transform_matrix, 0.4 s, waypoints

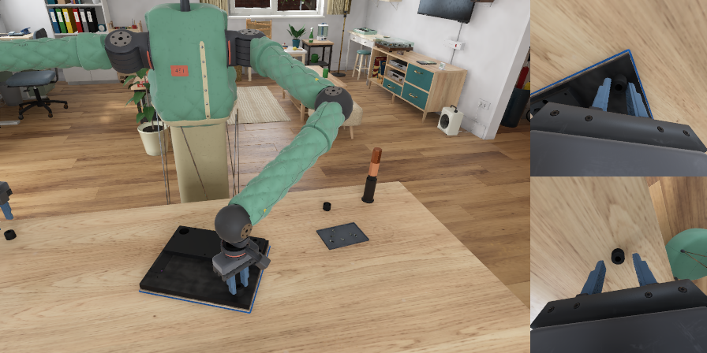R 520 -642 63, 0 0 -100, -97 25 0, 48. L 908 76 55, -1 2 -100, 50 -86 -3, 28. Base. Camera 1531 21 758, -84 17 -51, 19 98 1
right matrix: -0.254 -0.967 -0.002 0.520 -0.967 0.254 -0.003 -0.642 0.004 0.001 -1.000 0.063; gripper: 0.048
left matrix: 0.864 0.503 -0.011 0.908 0.503 -0.864 0.023 0.076 0.002 -0.026 -1.000 0.055; gripper: 0.028
base: 0.000 0.000 0.000

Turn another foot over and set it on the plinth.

right matrix: -0.254 -0.967 -0.002 0.520 -0.967 0.254 -0.004 -0.642 0.004 0.001 -1.000 0.063
left matrix: 0.864 0.503 -0.013 0.908 0.503 -0.864 0.023 0.075 0.001 -0.026 -1.000 0.054; gripper: 0.042
